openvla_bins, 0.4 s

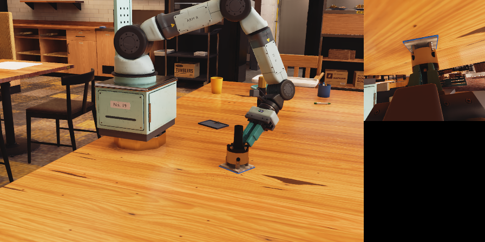R 211 64 1340, -57 76 -32, 67 21 -71, 17. Camera 498, 1 -96 -27

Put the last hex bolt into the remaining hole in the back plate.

133 117 130 128 128 128 50
